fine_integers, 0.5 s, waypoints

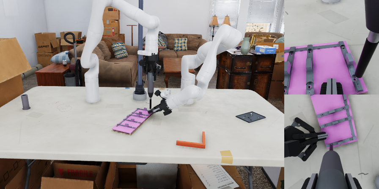R 263 81 233, -1 0 -100, -62 -79 1, 38. L 313 88 38, -44 -72 -54, -85 53 0, 0. Camera 1581 91 585, -94 -4 -33, -5 100 0
26284,8109,23295,29654,-10278,-120,3805,31318,8761,3791,10678,-19199,5869,0

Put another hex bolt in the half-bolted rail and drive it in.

26416,7956,23096,29643,-10284,-115,2811,31326,8767,3398,10729,-19259,5835,0
